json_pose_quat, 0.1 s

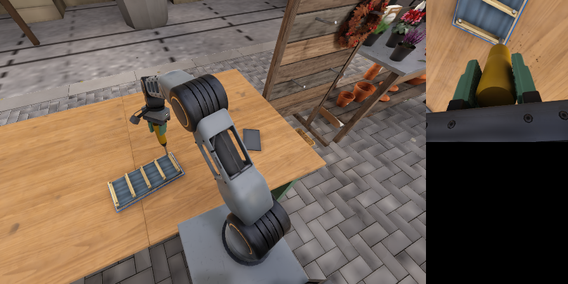R 552 163 216, -19 18 -96, 69 72 0, 36. Base. Camera 8 138 774, 56 -23 -79, -38 -92 0
{"arm": {"position": [0.552, 0.163, 0.216], "rotation": [0.126, -0.370, -0.919, -0.050], "gripper": 0.036}, "base": [0.000, 0.000, 0.000]}

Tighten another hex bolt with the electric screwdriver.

{"arm": {"position": [0.552, 0.163, 0.214], "rotation": [0.125, -0.370, -0.919, -0.050], "gripper": 0.026}}
